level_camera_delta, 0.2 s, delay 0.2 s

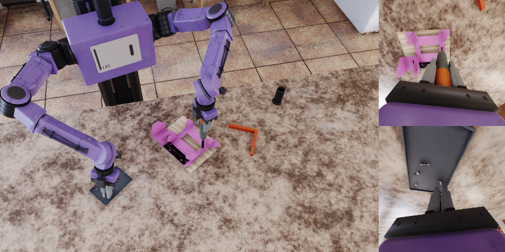R -321 1139 476, -7 94 -33, 97 0 -23, 7. L 55 972 684, 0 100 -1, 51 -1 -86, 30. Base. Camera 1932, 0 82 57, 100 0 0

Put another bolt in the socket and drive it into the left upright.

R500500500500500500501 L500503500500500500470 B500500500
